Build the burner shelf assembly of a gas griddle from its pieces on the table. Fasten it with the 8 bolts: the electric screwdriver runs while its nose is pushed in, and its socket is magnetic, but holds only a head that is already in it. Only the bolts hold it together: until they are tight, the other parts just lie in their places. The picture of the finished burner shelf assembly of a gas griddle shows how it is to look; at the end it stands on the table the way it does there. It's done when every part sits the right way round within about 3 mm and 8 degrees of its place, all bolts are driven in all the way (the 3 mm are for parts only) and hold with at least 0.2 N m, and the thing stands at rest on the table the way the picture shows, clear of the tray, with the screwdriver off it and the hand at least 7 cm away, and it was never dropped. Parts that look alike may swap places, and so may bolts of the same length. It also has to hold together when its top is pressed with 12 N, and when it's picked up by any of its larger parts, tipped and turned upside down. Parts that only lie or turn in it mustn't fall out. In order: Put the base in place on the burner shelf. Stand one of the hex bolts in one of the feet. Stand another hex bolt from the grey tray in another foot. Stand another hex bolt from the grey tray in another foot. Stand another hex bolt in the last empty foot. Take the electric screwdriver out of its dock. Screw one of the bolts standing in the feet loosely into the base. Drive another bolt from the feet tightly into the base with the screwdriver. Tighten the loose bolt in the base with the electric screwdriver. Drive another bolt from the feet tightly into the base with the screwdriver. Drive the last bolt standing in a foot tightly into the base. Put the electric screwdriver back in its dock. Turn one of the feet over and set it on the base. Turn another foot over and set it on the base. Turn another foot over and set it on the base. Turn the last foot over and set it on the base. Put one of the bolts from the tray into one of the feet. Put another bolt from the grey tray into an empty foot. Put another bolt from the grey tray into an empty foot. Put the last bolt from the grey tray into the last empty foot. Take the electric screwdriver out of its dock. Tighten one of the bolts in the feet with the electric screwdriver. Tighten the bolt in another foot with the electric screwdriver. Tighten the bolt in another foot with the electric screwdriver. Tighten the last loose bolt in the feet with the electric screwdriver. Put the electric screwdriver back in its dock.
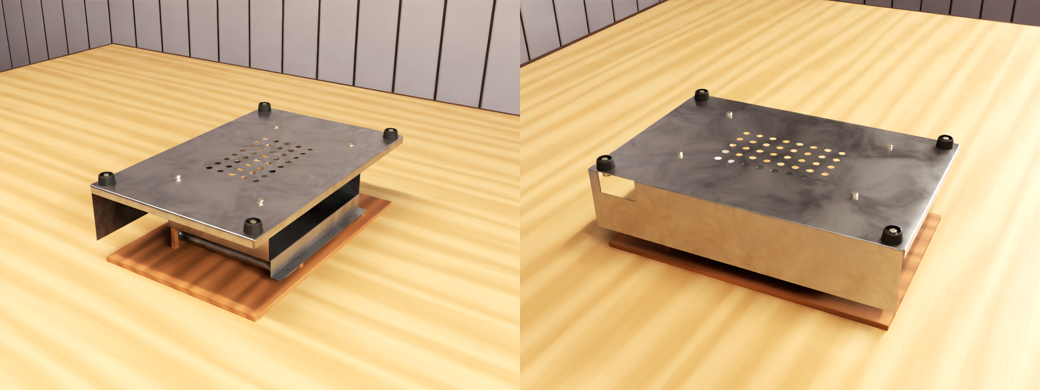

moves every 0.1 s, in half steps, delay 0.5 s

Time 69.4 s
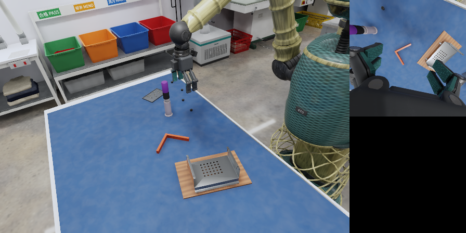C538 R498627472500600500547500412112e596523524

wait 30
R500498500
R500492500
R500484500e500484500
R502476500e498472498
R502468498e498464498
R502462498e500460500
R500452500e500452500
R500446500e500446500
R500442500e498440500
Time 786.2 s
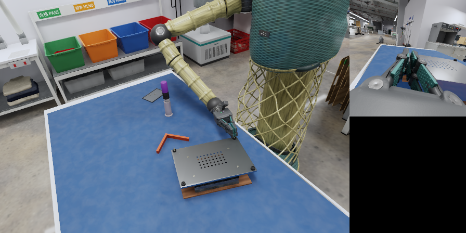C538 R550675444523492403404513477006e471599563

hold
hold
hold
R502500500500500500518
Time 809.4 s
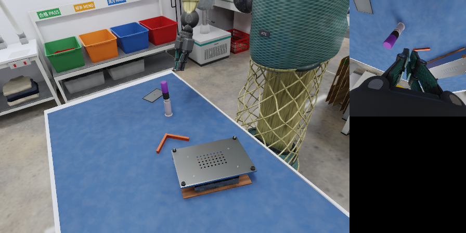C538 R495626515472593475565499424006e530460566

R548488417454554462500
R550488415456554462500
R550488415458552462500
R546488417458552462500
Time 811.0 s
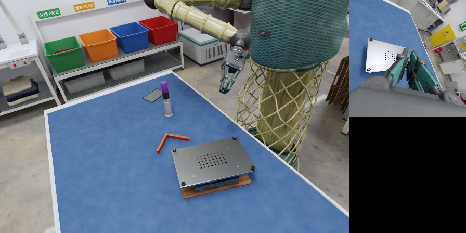C538 R542617441459548422410467528006e471558553

R527590471476516498500
R515600486482510500500
R506604495490504499500
R498602498
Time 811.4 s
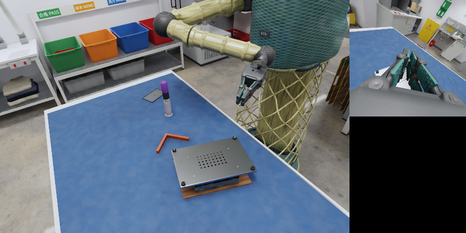C538 R553621426445530422417493556006e480578532

R496600498500500500500
R496588496
R495574494e514532499
R495556492
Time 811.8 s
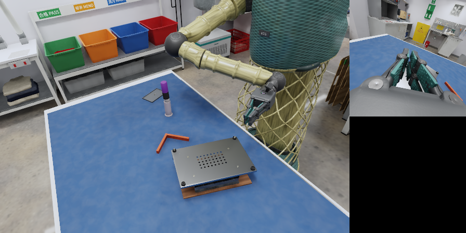C538 R558641420437519425424505565006e492599520

R495540492
R498524496
R498510500
R500502500
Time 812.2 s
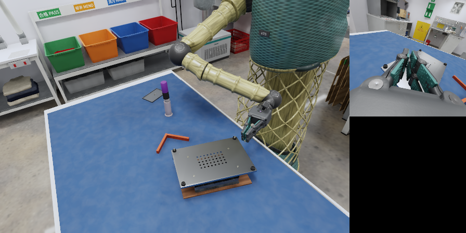C538 R557661419436518425424505565006e496611521

hold
hold
hold
hold
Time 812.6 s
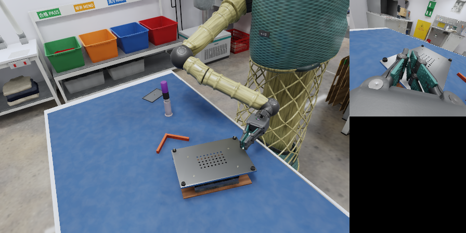C538 R556669418437518425424505565006e497615521

Re501514510
Re500536524
Re501548530
Re501544528
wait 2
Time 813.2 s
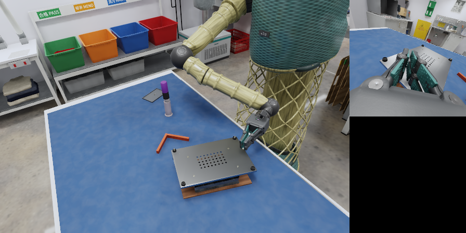C538 R556669418437518425424505565006e497615521

hold
hold
hold
hold
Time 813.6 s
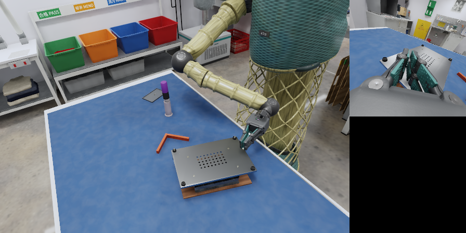C538 R556669418437518425424505565006e498624527

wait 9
R503500490
R508500475
R512500459500500502500
R513500446
R514500442
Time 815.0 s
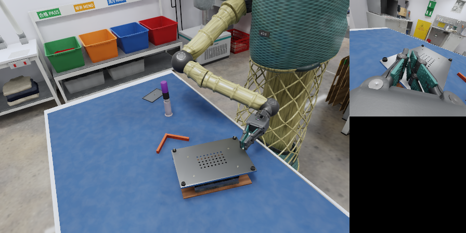C538 R556669418437518425424505565006e498624527

R515502444
R513504452
R510504461
R506508475
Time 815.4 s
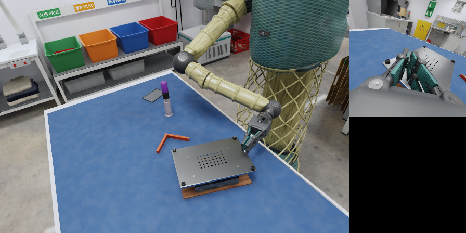C538 R558669413436518425424505565006e500625523

R503512488
R502510496
hold
hold
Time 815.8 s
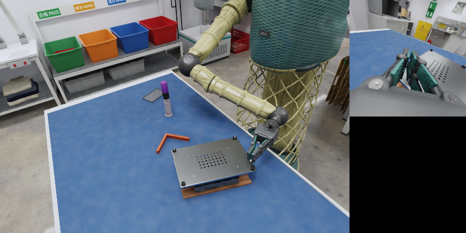C538 R560670401436518425424505565006e507625516

hold
hold
hold
hold
